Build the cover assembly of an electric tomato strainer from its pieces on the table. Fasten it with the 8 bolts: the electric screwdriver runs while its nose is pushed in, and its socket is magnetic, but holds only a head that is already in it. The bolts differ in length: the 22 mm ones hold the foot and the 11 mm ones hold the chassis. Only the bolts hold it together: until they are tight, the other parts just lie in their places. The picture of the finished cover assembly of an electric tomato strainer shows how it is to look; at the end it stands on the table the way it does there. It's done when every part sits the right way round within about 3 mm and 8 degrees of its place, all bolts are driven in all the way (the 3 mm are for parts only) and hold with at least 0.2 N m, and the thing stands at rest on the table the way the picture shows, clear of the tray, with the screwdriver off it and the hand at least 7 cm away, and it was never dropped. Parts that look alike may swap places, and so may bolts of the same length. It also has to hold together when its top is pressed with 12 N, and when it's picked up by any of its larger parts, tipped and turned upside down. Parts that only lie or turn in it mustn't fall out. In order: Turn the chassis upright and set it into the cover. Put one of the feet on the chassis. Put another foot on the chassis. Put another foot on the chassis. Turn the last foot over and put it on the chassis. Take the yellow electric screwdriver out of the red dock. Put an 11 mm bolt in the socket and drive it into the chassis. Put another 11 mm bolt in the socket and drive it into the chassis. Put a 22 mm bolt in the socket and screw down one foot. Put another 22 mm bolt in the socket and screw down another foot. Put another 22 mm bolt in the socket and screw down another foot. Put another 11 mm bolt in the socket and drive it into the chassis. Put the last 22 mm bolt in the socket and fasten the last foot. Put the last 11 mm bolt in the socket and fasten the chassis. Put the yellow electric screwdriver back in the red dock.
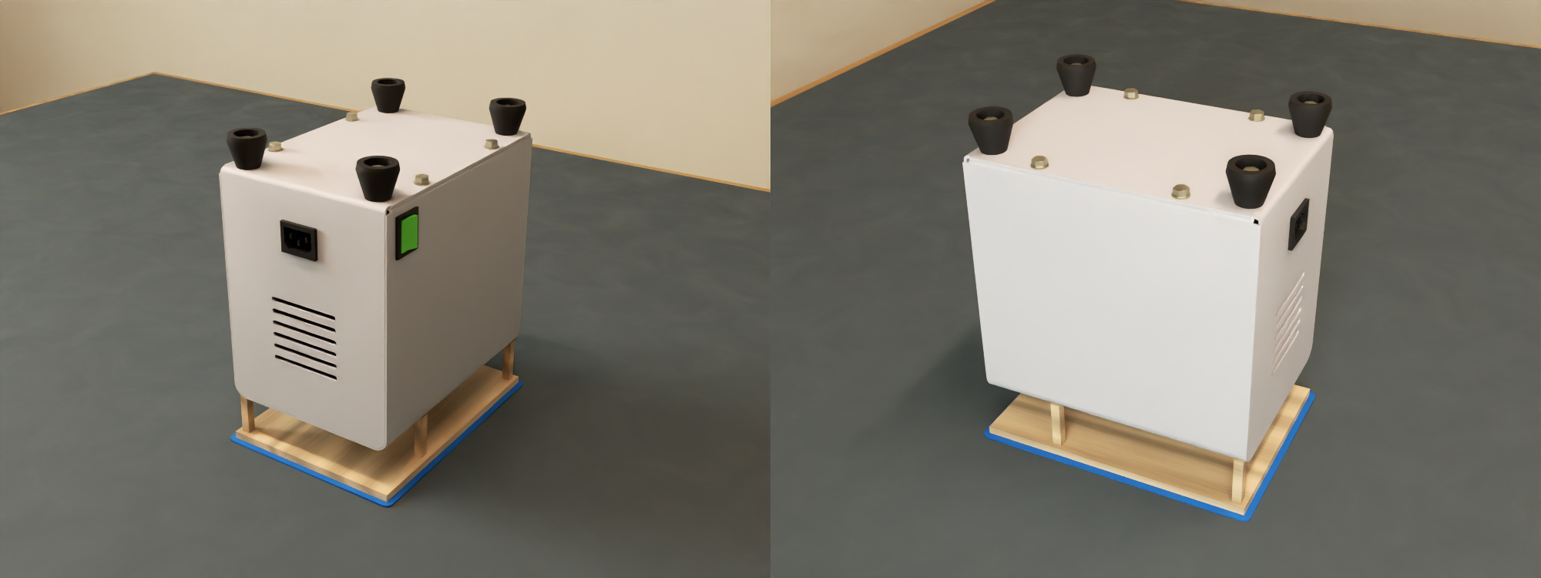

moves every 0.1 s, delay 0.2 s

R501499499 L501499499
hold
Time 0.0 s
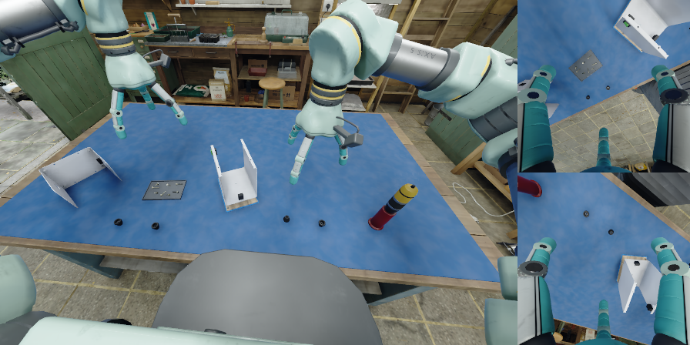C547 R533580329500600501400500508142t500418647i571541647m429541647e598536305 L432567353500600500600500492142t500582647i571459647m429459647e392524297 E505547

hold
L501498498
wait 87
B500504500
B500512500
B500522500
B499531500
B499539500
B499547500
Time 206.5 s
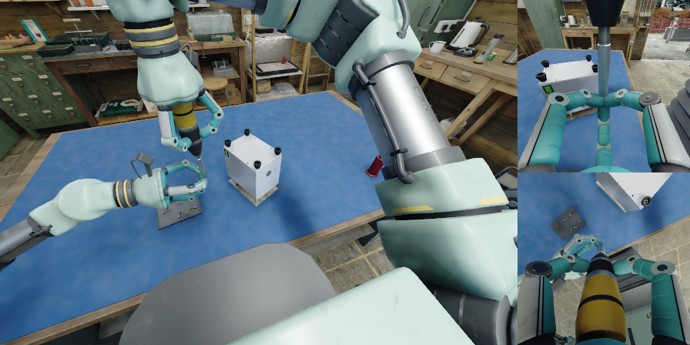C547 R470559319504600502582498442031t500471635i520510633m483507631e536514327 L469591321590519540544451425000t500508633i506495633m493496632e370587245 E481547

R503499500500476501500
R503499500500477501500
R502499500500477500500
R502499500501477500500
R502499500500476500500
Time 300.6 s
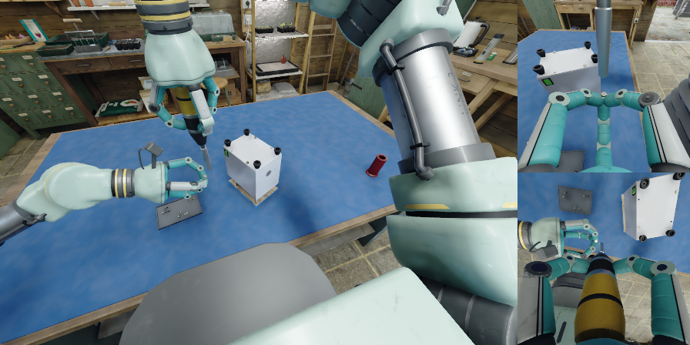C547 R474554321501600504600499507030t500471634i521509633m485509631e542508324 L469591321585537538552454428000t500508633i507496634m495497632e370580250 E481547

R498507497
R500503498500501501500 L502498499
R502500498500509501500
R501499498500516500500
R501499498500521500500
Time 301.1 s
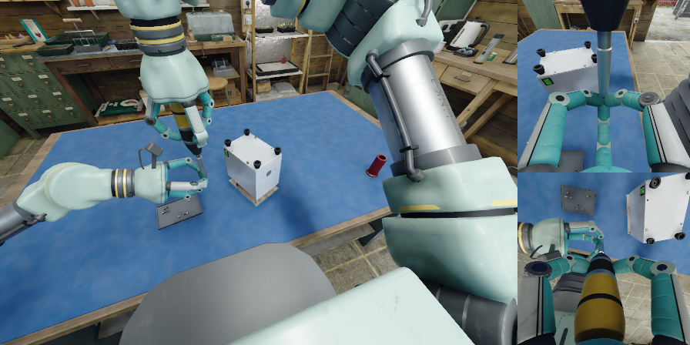C547 R471558320500600504600499507031t500471634i521509633m485509631e540511325 L469591321585537538552454428000t500508633i507496634m495497632e370580250 E481547

R500500498500523500500
R500500498500524500500
R500499498500524500500
R500499498500524500500
R500499498500524500500
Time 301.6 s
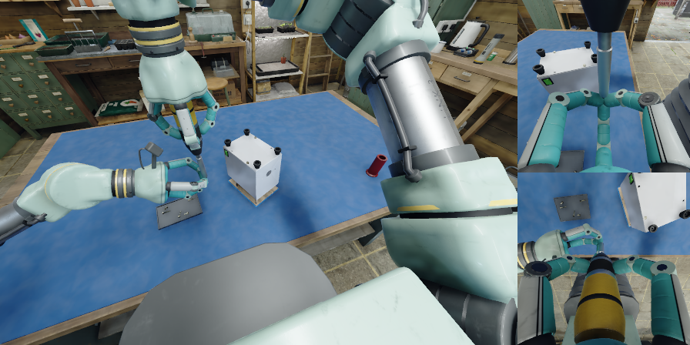C547 R471559319501600503598499479031t500471634i521509633m485509631e539511326 L469591321585537538552454428000t500507633i507496634m495497632e370580250 E481547

R500499498500524501500
R500499498500524501500
R501499498500524500500
R501499498500523500500 Li488510489
R500499498500523500500e496507503
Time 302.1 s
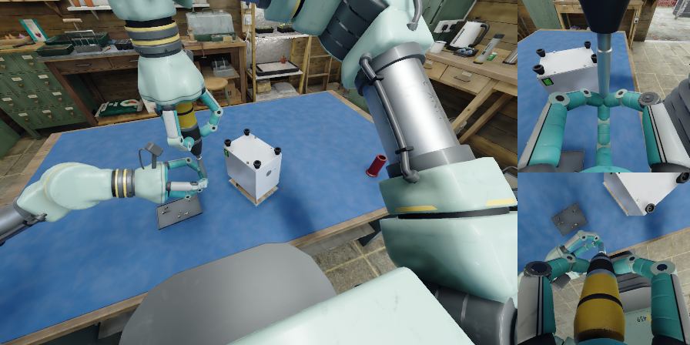C547 R470559319502600502585500447031t500471634i521509633m485509631e538512326 L469591321585537538552454428000t500507633i507496634m495497632e370580250 E481547

R500498499500523500500
R500498499500524500500
R500498499500524500500
R500498499500524500500 Lt500489492i487508489
R500498499500524500500
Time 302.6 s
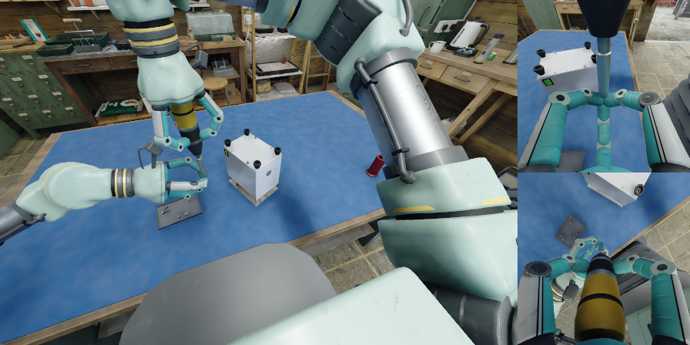C547 R470559319503600502562500421031t500471634i521509633m485509631e536514327 L469591321585537538552454428000t500507633i508497634m495497632e370580250 E481547

R500497499500524500500
R500497499500523500500
R500498499500523500500 Li486507488
R501498500500523500500 Lm513509489
R501498500500524500500 Li486506488
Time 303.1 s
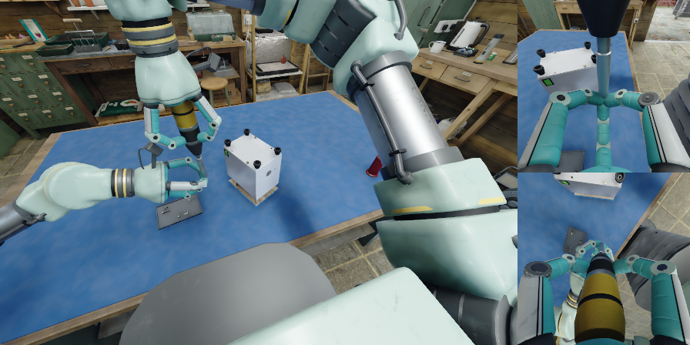C547 R469559319503600501530500405031t500471634i521509633m485509631e535515327 L469591321585537538552454428000t500507633i508498634m495496632e370579250 E481547

R501498500500521500500
R501498499500509500500 Li485506488
R502498498500496500500
R503497498500488500500
R503497498500486500500
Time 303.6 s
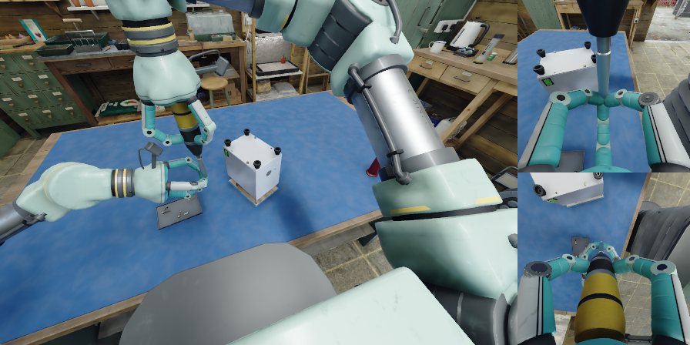C547 R468559319503600500501500400031t500471634i521509633m485509631e535516327 L469591321585537538552454428000t500507633i508498634m496496632e370580250 E481547

R503496499500490500500 Lt500488492
R502496499
hold
Li484506487
Lm514509488
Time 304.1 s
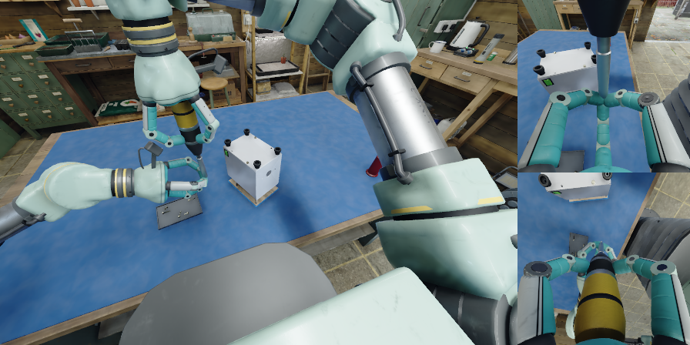C547 R469559319503600500516500401030t500470634i521509633m485509631e535515327 L469591321585537538552454428000t500507633i508498635m496496632e370579250 E481547

hold
hold
hold
hold
hold
hold
Li483505486
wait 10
Li482505486
R502498499 Lt500492494i488504490m510507492
Lt500498499i496501498m503502498
Lt500501500i501500500m499500500
Lt500503500i502499500m498499500
Lt500506499i505497499m495497500
R501498499 L502499499t500507499i506495498m493497499
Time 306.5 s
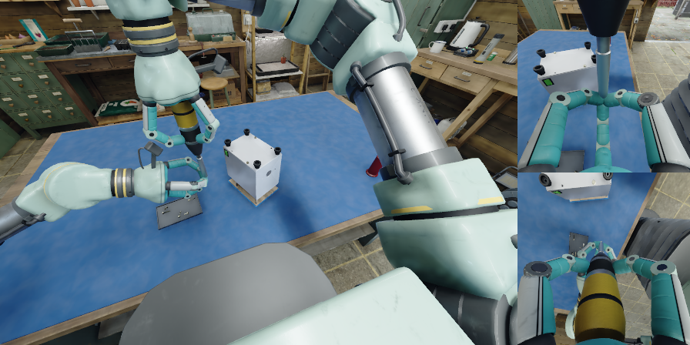C547 R469559319502600500516500401030t500470634i521509633m485509631e535515327 L469591321585537538552454428000t500507634i508497635m495496633e370579250 E481547

Li504496498m494497500
Lm496499500
hold
hold
hold
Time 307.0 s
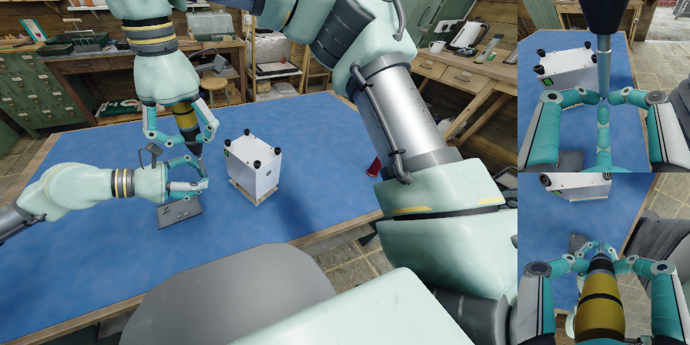C547 R469559319503600500516500401031t500471634i521509633m485509631e535515327 L469591321585537538552454428014t500515633i513493633m488492633e370580250 E481547

R502497499
R502496499
R502494499
R501491499 L501499499
R501487499 L500499498
R502482499 L497501497
R503476502 L492502495
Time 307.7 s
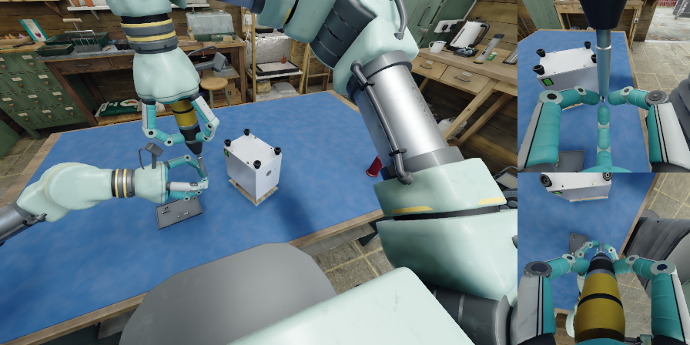C547 R469558319503600500516500401031t500471634i521509633m485509631e535515327 L469591321585537538552454428014t500515633i513493633m487493633e370580250 E481547

R506473508i480486483 L486505493499499500500
R510473523 L479507493494497499500
R516477538500501500500 L475509495487494499500
R521483552501502500500 L475511501477489497500
R524490559501503500500 L478513505469485496500
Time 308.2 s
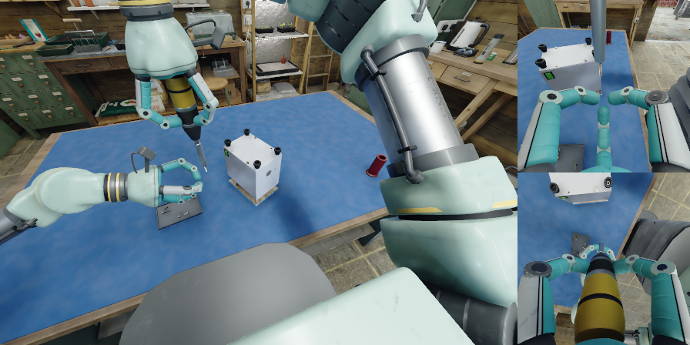C547 R470549322503600500516500401031t500470634i521509633m485509631e536509323 L465593319584538538553452430014t500515633i513493633m487493633e368580245 E481547

R525496562501503500500 L483514508464481496500
R526499562500503500500 L487514510462479496500
R525502560501503500500 L490514510463478496500
R525505559501503500500 L491513510464476496500
R523509559501503500500 L492513510465475496500
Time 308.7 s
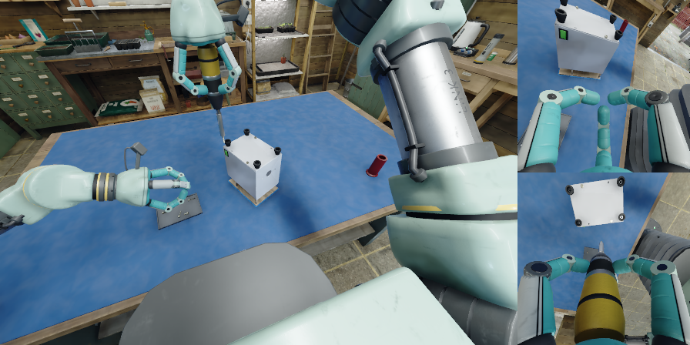C547 R479546346503600500512499401030t500470634i521509633m485509631e540506322 L455599321579550537561427469014t500515633i513493633m487493633e366576243 E481547

R523512557 L493512510465474496500
R521515552501502500500m516490486 L494513510466473496500
R519517544 L494512510467472497500e507488519
R515519532 L495512509468471497500
R511517520i480487483 L496511509469470498500
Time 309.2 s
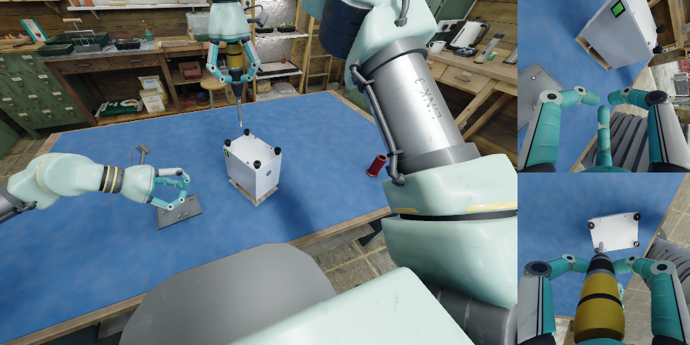C547 R488550371503600499508499400030t500470634i521509633m485509631e535511324 L451606326570563534555423531014t500515633i513493633m487493633e368573249 E481547

R508513510 L495511509470468498500
R505508504 L495510509471467498500
R503504501 L494510509472466498500
L495512509473466499500
L495512510474465499500
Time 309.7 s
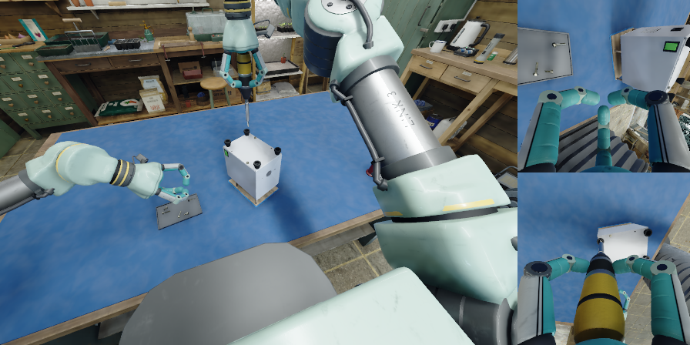C547 R492557381504600500508500400030t500470634i521509633m485509631e531517327 L448612330558576530527447580014t500515633i513493633m487493633e371569256 E481547

L496512510475464499500
L496512510476463499500
L497513510478463500500
L497513510479462501500
L497515511480462501500
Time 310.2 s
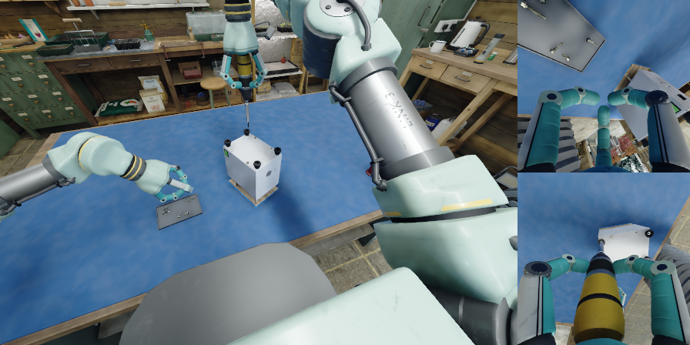C547 R492558382504600500508500400030t500470634i521509633m485509631e531518327 L445618334545585526479482596014t500515633i513493633m487493633e375567263 E481547

L497516511481461501500
L496518511482460502500
L496520511484460502500
L495523511486461503500
L496526510489469502500
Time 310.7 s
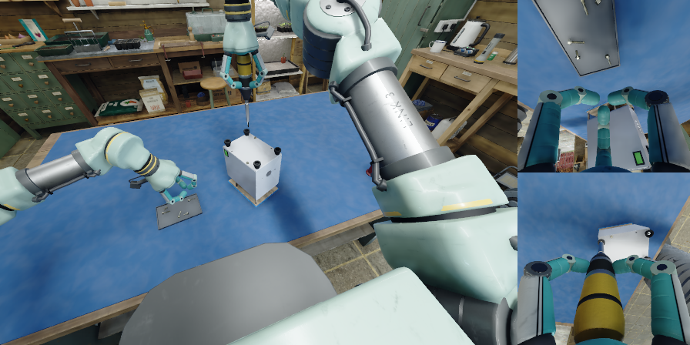C547 R492558382504600500508500400030t500470634i521509633m485509631e531518327 L443625338531593521430508571014t500515633i513493633m487493633e381568271 E481547

L496526509492477502500
L498521506
L499513503
hold
R502498496 L500502499
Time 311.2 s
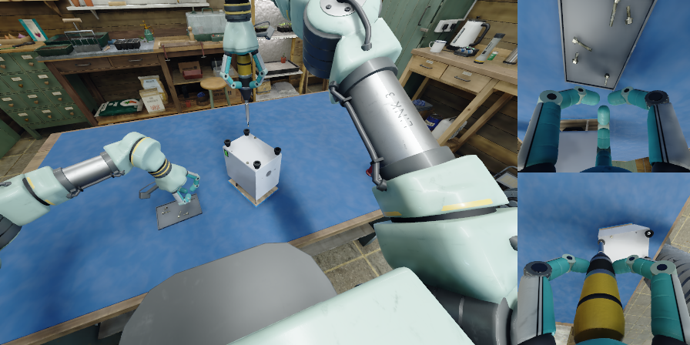C547 R492558382504600500508500400030t500470634i521509633m485509631e531518327 L441636343521596516407514535014t500515633i513493633m487493633e387572277 E481547

hold
hold
hold
hold
hold
hold
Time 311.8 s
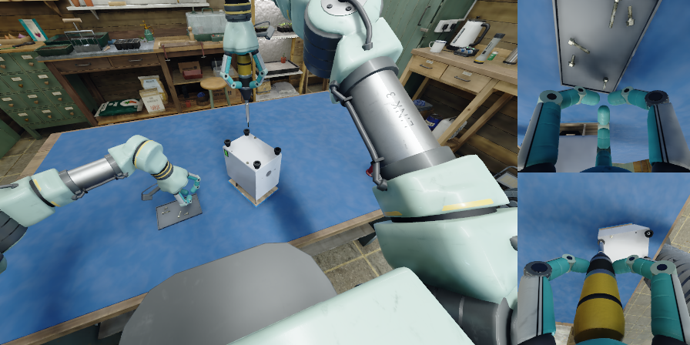C547 R492558382504600500508500400030t500470634i521509633m485509631e531518327 L440638343520597516407514534014t500515633i513493633m487493633e387573277 E481547

L500498499500499500500
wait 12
R501499497
R500501497m516489486
R499502496
R499504496i480487484
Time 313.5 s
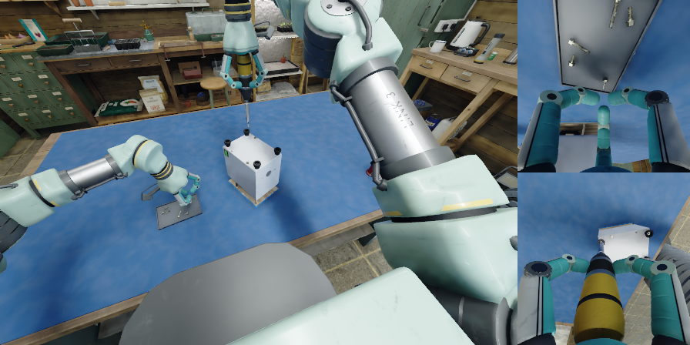C547 R492558382504600500508500400030t500470634i521509633m485509631e531518327 L440638343520597517407514533014t500515633i513493633m487493633e387573277 E481547

R499504496
R499505496
R498504496
R499505496
R500505496
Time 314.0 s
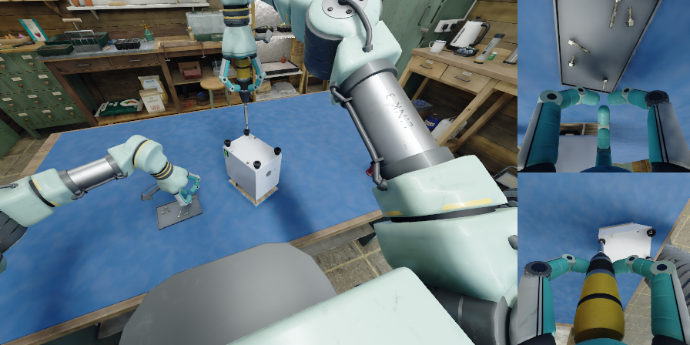C547 R491560381504600500508500400030t500470634i521509633m485509631e532519327 L440638343520597517407514533014t500515633i513493633m487493633e387573277 E481547

R501505496
R502504497
R502504497
R502504497
R501504498
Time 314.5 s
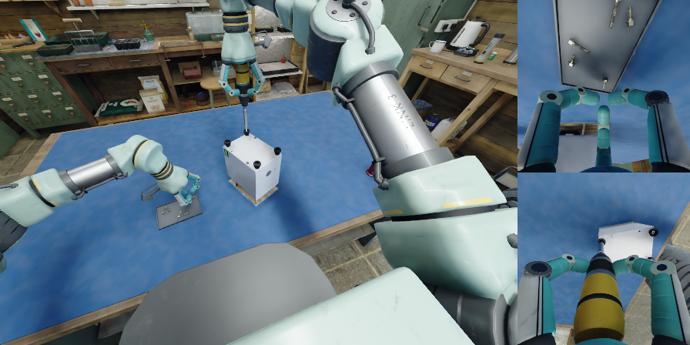C547 R490563381504600500508500400030t500470634i521509633m485509631e533520328 L440638343520597517407514533014t500515633i513493633m487493633e387573277 E481547

hold
R501501497
hold
R501499497
hold
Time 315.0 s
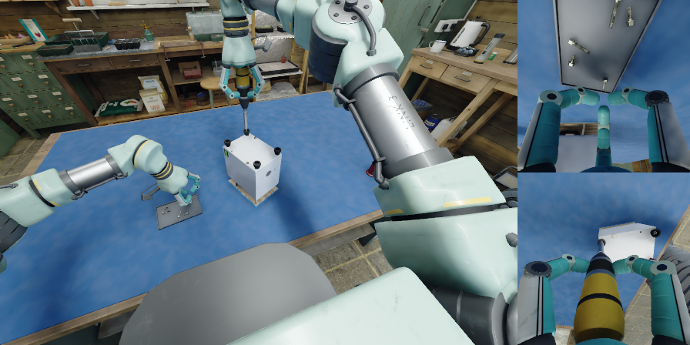C547 R490565381504600500508500400030t500470634i521509633m485509631e535521329 L440638343520597517407514533014t500515633i513493633m487493633e387573277 E481547

hold
hold
hold
hold
R502498497
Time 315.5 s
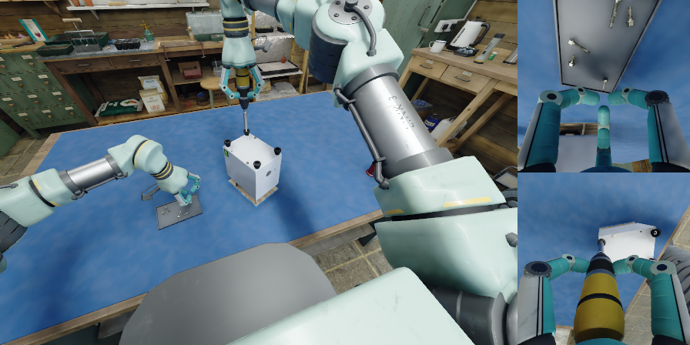C547 R490565381504600500508500400030t500470634i521509633m485509631e535521329 L440638343520597517407514533014t500515633i513493633m487493633e387573277 E481547

R503499497
hold
R503500497
R503501497
R502503497
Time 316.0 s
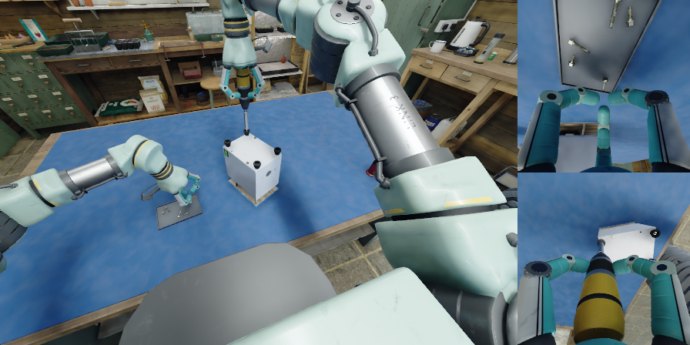C547 R491565381504600500508500400030t500470634i521509633m485509631e535521329 L440638343520597517407514533014t500515633i513493633m487493633e387573277 E481547

R502503497
R501503497
R501498498
R501498498
hold
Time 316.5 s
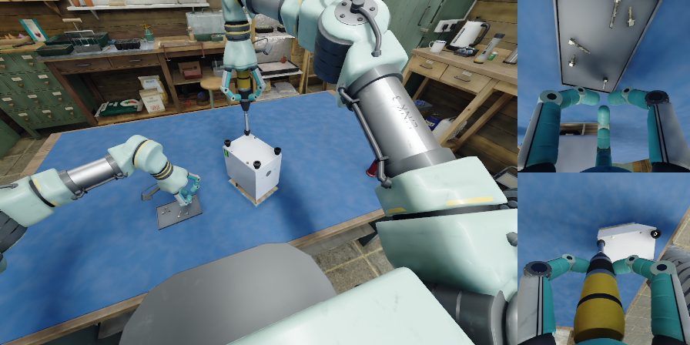C547 R491567381503600500508500400030t500470634i521509633m485509631e537521330 L440638343520597517407514533014t500515633i513493633m487493633e387573277 E481547

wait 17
R501499498
R501499499
R502499499
hold
R503499497
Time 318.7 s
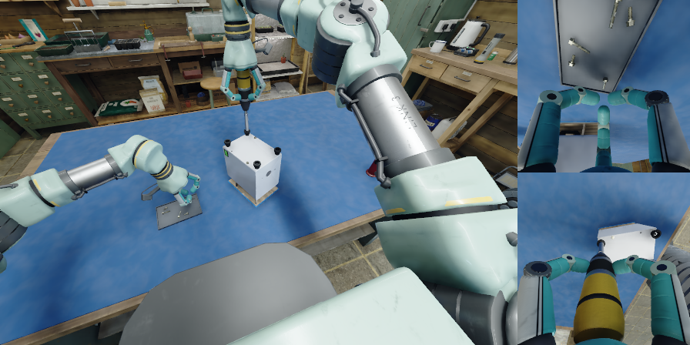C547 R491566381503600500508500400030t500470634i521509633m485508631e536521330 L440638343520597517407514533014t500515633i513493633m487493633e387573277 E481547

R504499497
R503499496
R502500495
R500500495
R499500496
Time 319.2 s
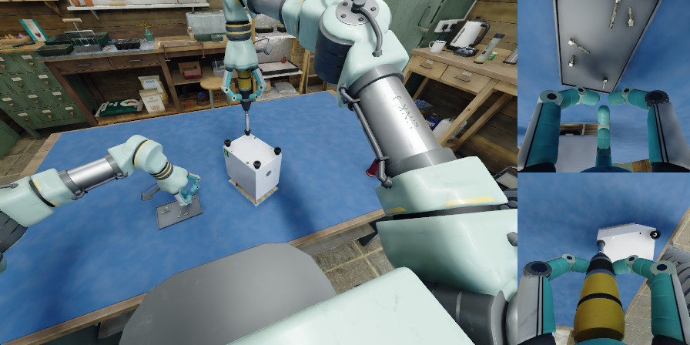C547 R492566381503600500508500400030t500470634i521509633m485508631e537521330 L440638343520597517407514533014t500515633i513493633m487493633e387573277 E481547

R498500497
R498500498
R498499499
R499499500
R501499501
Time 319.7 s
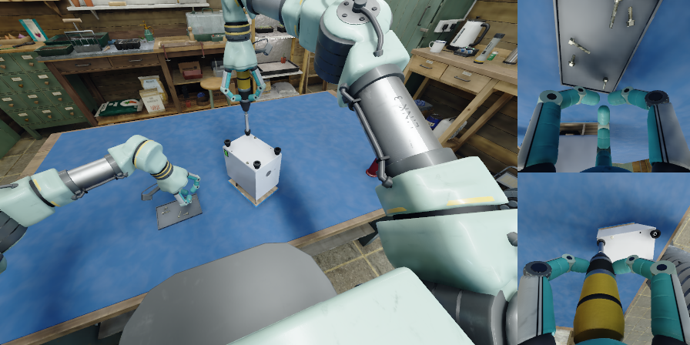C547 R491567380504600501508500400030t500470634i521509633m485508631e537521330 L440638343520597517407514533014t500515633i513493633m487493633e387573277 E481547

R502499501
R503499501
R504499500
R503500498
R502501496
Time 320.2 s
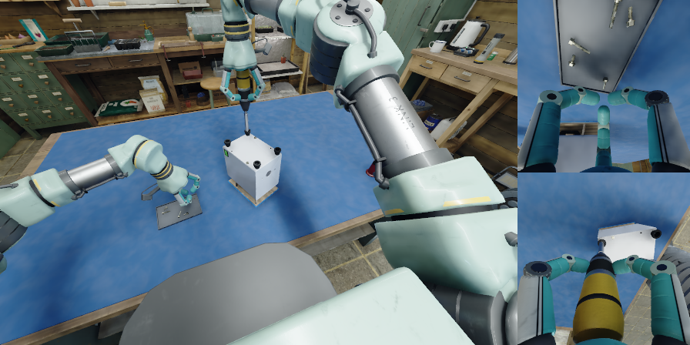C547 R491567381504600500508500400030t500470634i521509633m485508631e535521330 L440638343520597517407514533014t500515633i513493633m487493633e387573277 E481547

R501502496
R501504497
R501504498
Rm516490486
hold
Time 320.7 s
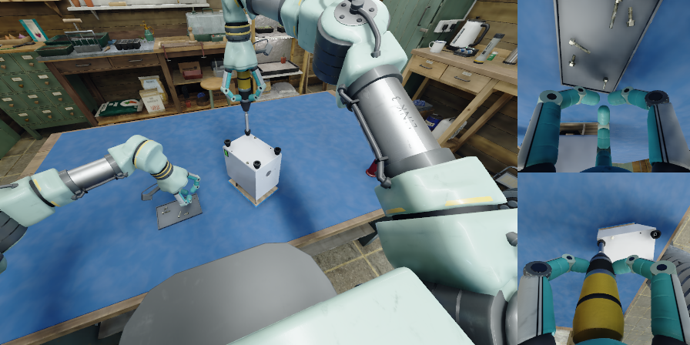C547 R491567381504600500508500400030t500470634i521509633m485508631e537522330 L440638343520597517407514533014t500515633i513493633m487493633e387573277 E481547

R501503498
hold
R501503499
R501504499
R501505499
